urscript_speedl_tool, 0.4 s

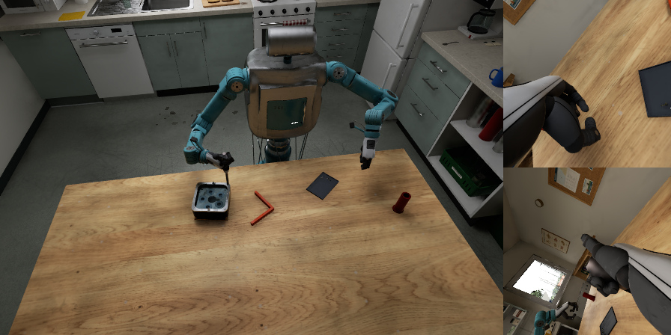R -84 868 859, 92 -29 26, 30 12 -95, 0, tips 67 95 79, 21 31 70, 5 32 61. L 481 1000 896, 0 100 0, 14 0 99, 6, tips 18 -32 107, 18 -62 108, 6 -44 74. Base. Camera 1902, -2 75 67, 100 3 0

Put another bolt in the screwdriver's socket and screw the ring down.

speedl(in_tool([0.001, 0.003, 0.000, 0.00, 0.00, 0.00]), a=5) # right
rq_move(255) # right
set_thumb([0.000, 0.000, 0.000]) # right
set_index([0.000, 0.000, 0.000]) # right
set_middle([0.000, 0.000, 0.000]) # right
speedl(in_tool([0.000, 0.000, 0.000, 0.00, 0.00, 0.00]), a=5) # left
rq_move(240) # left
set_thumb([0.000, 0.000, 0.000]) # left
set_index([0.000, 0.000, 0.000]) # left
set_middle([0.000, 0.000, 0.000]) # left
set_base([0.000, 0.000, 0.000])
